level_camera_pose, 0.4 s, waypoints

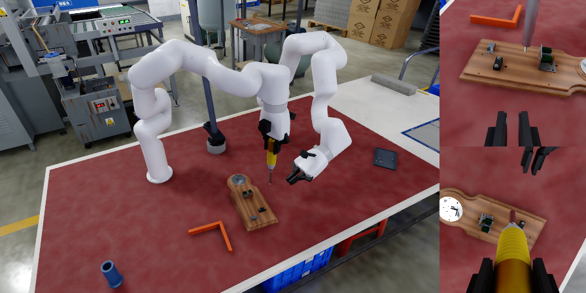R 155 563 745, 1 100 0, 64 -1 -77, 34. L 257 765 780, -81 44 -39, -46 -6 89, 10. Camera 858, -3 60 80, 100 6 0
R539641436501600500564499423034 L564691445419544461454494589010

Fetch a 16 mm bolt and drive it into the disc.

R524638440501600500564499423021 L580692447426555461434453559010
